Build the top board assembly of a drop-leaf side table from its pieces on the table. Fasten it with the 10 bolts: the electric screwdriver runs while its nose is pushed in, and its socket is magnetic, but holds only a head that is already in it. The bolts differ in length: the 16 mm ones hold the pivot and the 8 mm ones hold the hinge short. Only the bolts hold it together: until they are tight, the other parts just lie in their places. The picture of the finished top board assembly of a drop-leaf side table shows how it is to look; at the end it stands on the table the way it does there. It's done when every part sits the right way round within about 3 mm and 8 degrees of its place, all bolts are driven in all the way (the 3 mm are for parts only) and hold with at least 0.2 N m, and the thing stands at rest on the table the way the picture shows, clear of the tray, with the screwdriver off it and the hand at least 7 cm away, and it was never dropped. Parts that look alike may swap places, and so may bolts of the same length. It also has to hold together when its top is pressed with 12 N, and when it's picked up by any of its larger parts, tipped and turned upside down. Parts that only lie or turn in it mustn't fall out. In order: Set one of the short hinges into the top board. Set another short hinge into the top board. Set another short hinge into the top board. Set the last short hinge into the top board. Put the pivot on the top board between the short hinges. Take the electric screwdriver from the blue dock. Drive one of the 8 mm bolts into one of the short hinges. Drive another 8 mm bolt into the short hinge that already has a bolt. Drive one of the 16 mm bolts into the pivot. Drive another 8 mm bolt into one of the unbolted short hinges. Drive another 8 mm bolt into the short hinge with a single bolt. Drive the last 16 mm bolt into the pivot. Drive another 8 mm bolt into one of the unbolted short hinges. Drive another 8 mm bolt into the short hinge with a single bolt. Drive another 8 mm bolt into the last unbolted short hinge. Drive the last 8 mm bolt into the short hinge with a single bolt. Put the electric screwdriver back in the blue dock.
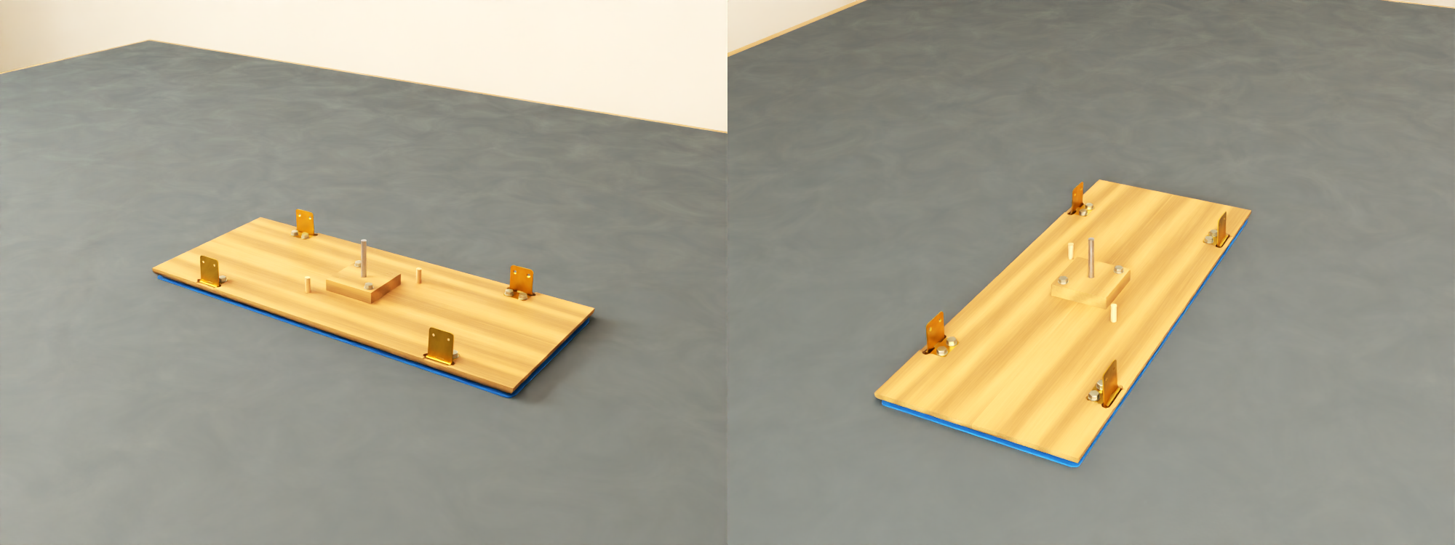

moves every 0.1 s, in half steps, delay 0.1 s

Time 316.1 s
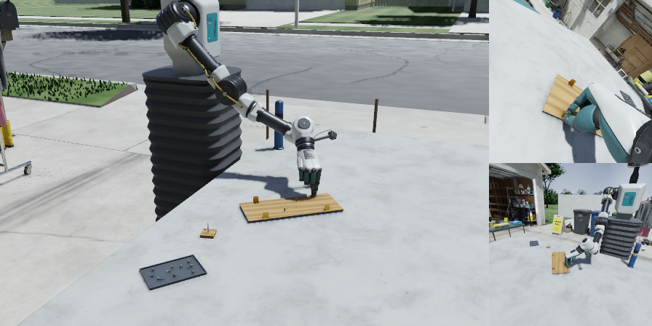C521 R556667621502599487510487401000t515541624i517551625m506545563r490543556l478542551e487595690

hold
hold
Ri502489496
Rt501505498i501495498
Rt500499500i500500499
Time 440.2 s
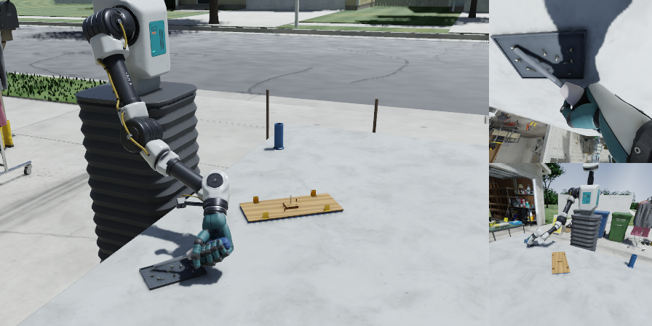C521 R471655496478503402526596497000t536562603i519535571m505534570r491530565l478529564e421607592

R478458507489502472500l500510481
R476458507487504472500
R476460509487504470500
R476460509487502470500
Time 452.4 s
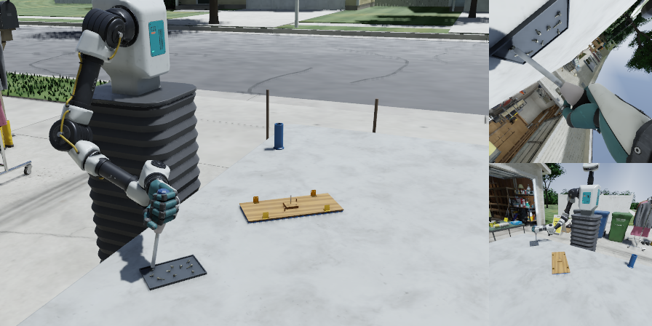C521 R440632506463491408589525462000t536562603i520535571m505534570r491530565l479529564e370607595

hold
hold
hold
hold
Rm499511490
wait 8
Ri502510484
hold
hold
Ri501510484
hold
hold
Rm500511490
hold
hold
hold
hold
hold
hold
Rm500511491
hold
hold
hold
hold
hold
hold
hold
Ri500510484
hold
Rm499511490
Ri501510484l500509481
hold
hold
hold
hold
hold
hold
R500500502
hold
hold
hold
R502498500
hold
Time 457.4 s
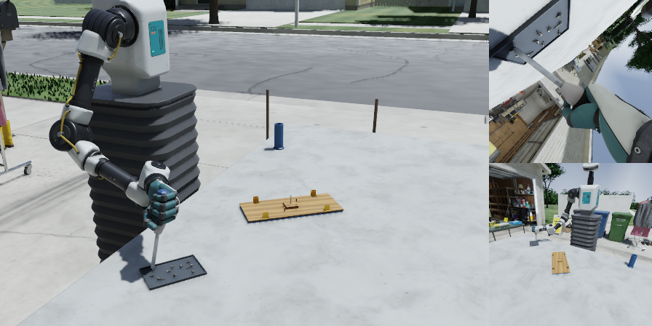C521 R440633506463491408589525462000t536562603i520535571m505534570r491530565l479529564e370607595

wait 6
Rm500511491
hold
hold
hold
hold
R502498502
hold
hold
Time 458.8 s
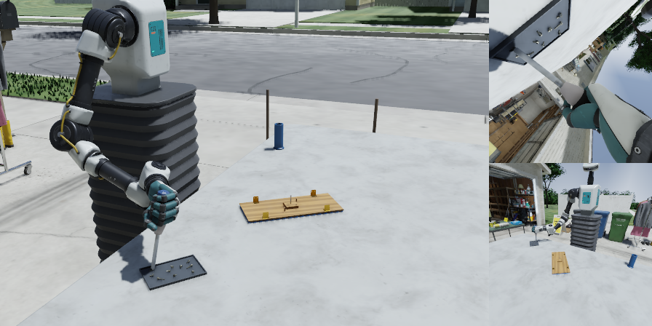C521 R440633506463491408589525462000t536562603i520535571m506534570r491530565l479529564e371607595

hold
Rm500511490
hold
R500498502
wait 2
Ri502510484
hold
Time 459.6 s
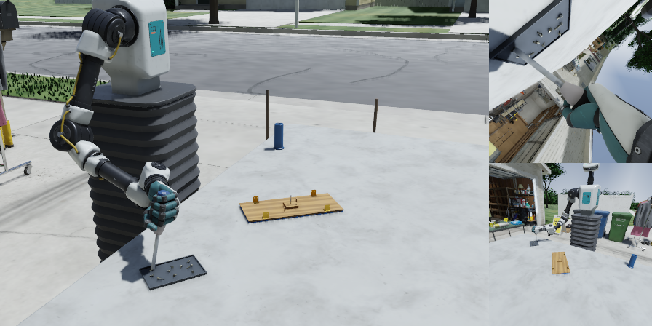C521 R440634506463491408589525462000t536562603i520535571m506534570r491530565l479529564e371607595

hold
Rr498513490
Ri501510484
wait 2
R502496502m499511491l499509482
hold
Rr499513489
hold
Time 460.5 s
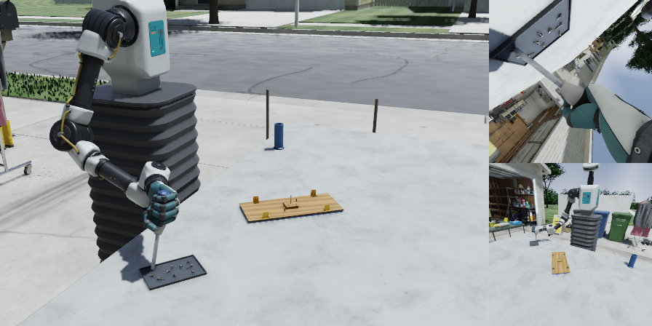C521 R440634506463491408589525462000t536562603i520535571m505534571r491531566l478529564e371607595

hold
hold
Ri501510484r498513489l500509482
hold
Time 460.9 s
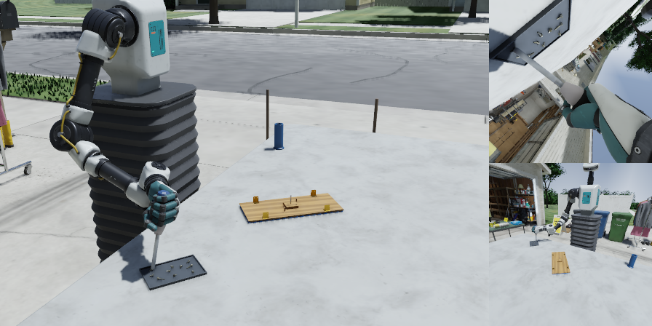C521 R440634506463491408589525462000t536562603i520535571m505534571r491531566l478529564e371607595

Rm500511490
hold
Rl500509481
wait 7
Ri500510484
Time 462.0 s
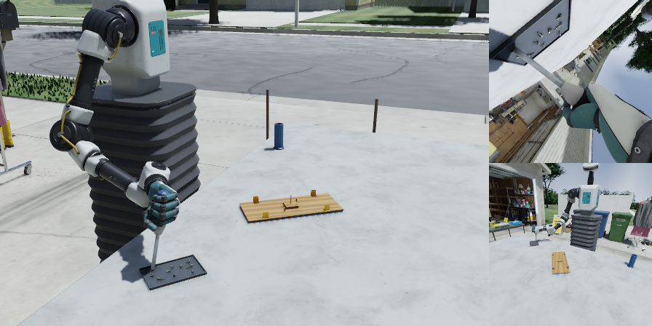C521 R440634506463491408589525462000t536562603i520535571m506534570r491531565l478529564e371607595

Rm499511490
Rr498513488l501510481
hold
hold
